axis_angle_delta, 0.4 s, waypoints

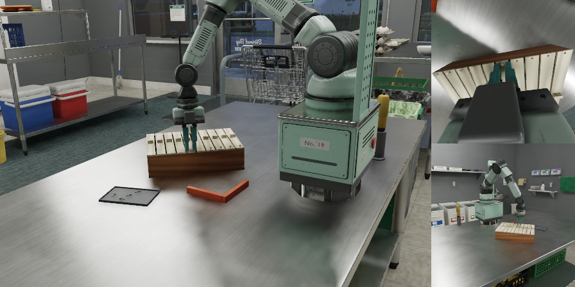R 413 87 91, -9 10 -99, 75 66 -1, 13. Camera -332 1118 513, 51 -80 -31, -85 -53 -3

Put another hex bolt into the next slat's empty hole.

position: 0.6 0.8 3.3; rotation: -0.05 -0.06 -1.00 9.4; gripper: 2.4
